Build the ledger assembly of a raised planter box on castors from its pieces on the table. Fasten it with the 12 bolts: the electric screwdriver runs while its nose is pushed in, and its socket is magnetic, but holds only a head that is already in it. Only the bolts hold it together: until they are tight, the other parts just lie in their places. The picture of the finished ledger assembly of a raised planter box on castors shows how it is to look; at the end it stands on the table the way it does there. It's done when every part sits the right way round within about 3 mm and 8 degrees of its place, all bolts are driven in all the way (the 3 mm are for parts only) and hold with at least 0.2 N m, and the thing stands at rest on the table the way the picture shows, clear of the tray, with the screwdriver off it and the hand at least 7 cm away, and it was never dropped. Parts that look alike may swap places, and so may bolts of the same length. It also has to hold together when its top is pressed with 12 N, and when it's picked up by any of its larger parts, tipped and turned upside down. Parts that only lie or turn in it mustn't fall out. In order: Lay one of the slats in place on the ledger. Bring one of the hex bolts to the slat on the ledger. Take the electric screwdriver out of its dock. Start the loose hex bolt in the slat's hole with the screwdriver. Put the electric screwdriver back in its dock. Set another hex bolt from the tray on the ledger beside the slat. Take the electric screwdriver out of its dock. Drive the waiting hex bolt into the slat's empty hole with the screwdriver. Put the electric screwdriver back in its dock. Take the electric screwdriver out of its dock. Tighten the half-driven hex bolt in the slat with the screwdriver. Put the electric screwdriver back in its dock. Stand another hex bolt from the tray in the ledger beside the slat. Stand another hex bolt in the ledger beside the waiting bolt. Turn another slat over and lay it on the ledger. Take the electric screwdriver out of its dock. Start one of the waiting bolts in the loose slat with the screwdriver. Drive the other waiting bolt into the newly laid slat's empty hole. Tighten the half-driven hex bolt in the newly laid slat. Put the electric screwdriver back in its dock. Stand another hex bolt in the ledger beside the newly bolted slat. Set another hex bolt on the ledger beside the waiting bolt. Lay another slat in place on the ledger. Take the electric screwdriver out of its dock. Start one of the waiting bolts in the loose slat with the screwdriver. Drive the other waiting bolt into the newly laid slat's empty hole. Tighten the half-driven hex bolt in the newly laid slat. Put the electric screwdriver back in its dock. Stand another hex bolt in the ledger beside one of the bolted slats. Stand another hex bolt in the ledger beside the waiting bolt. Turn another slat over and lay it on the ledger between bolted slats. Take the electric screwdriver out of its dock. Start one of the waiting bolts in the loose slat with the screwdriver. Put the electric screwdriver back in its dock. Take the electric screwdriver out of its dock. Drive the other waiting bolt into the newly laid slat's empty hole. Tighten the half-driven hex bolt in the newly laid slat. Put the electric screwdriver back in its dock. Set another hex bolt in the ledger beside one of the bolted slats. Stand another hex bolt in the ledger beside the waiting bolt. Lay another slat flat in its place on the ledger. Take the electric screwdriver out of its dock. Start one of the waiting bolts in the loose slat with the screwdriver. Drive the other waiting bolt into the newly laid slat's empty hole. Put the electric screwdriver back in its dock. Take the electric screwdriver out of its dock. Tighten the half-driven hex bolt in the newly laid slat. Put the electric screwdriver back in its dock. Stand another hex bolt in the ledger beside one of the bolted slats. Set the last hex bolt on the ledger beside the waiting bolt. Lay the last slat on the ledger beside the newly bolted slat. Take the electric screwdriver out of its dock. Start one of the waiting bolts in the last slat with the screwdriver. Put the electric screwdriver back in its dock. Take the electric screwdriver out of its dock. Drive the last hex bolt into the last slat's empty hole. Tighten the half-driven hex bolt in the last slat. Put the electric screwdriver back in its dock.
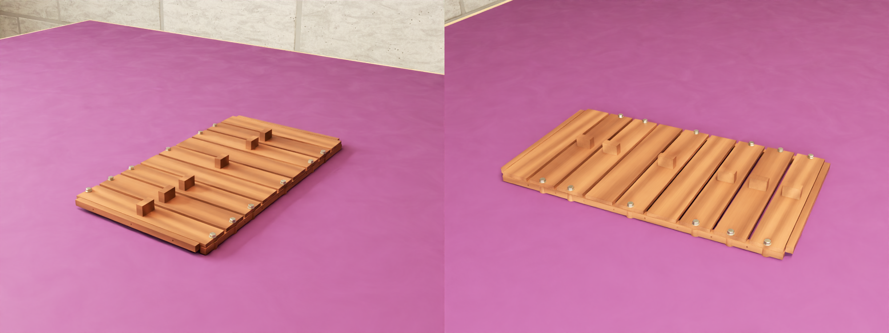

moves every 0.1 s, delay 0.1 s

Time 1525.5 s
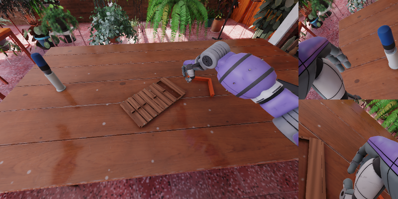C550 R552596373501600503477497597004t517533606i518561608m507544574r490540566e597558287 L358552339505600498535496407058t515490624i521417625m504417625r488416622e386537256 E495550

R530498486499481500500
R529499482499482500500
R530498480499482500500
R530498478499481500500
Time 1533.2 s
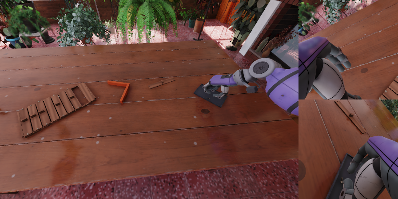C550 R581606353500600500424500565004t517533606i518561608m507544574r490540566e615552268 L358552339505600498535496407058t515490624i521417625m504417625r488416622e386537256 E495550

R500501500
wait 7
R499501499t500501500i500499500
R499503498t500505498i500496498m500500498r500501499
R499505498t501510495i501491496m500500497r500500497
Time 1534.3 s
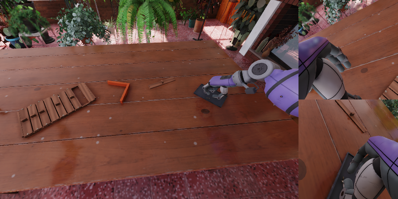C550 R580607353500600500424500565004t517533606i518561608m507544574r490540566e615553268 L358552339505600498535496407058t515490624i521417625m504417625r488416622e386537256 E495550

R498505497t502515491i503486492m500500497r500500497
R497505497t502513493m500500497r500500497
R498505498t502515492i503487492m500500497r500500497
R499505498t503516491i503487493m500500497r500500497
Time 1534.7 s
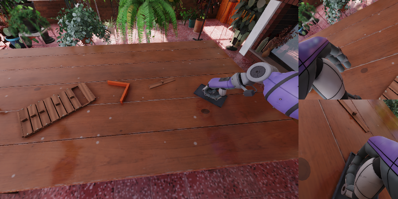C550 R580609352500600500424500565000t518542603i520553604m507544571r490540563e615554267 L358552339505600498535496407058t515490624i521417625m504417625r488416622e386537256 E495550

R500506499t502517489i503485491m500500497r500500497
R500506500t503518488i504484490m500500497r500501497
R500506500i504483489m500500497r500501497
R500504500t503519487m500500497
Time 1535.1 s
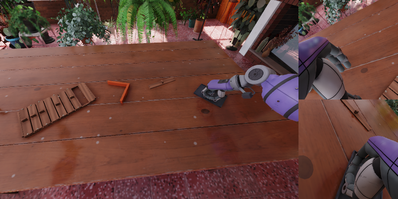C550 R579611352500600500424500565000t518543604i519553605m507544567r490540559e615555267 L358552339505600498535496407058t515490624i521417625m504417625r488416622e386537256 E495550

Ri504482488m500500497r500501498
Rm500501498
Rt503520485r500502499
Ri504482487
R500501501
R501502502500501500500i504481486
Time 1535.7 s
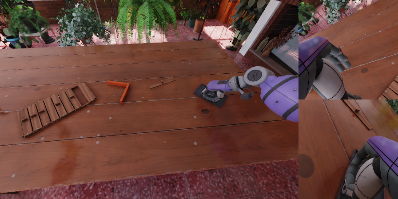C550 R579612352500600500424500565000t518543606i519553607m507545563r490543556e615555267 L358552339505600498535496407058t515490624i521417625m504417625r488416622e386537256 E495550

R503502503
R504502503
R503503503i504481486
R503501504t504521484
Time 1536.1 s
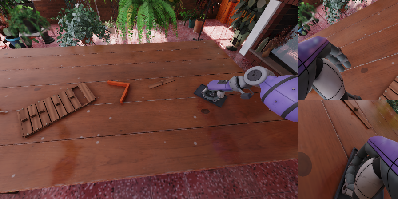C550 R580613353500600500425500566000t518543606i519552607m507545563r490543556e614555268 L358552339505600498535496407058t515490624i521417625m504417625r488416622e386537256 E495550

R503500505
R504500506
R505500506
R506500506
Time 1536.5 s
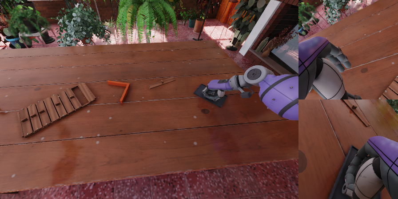C550 R582614355500600500424500566000t518543606i519552607m507545563r490543556e613556269 L358552339505600498535496407058t515490624i521417625m504417625r488416622e386537256 E495550

R506500506
R506500506
R506500507
R505500507
